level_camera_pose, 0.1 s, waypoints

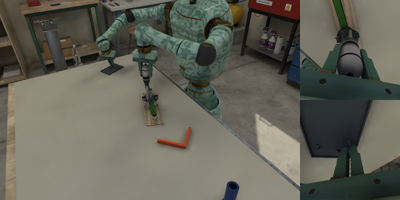R -322 751 1570, 12 93 35, -95 1 31, 5. L -47 550 1013, 0 100 1, -94 0 34, 36. Base. Camera 779, -3 57 82, 100 5 0
R420688642512593535405501531005 L488638503500600501406500534036 B500500500

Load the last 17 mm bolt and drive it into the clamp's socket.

R420688643512593535405501530008 L488638503500600501406500535001 B500499500
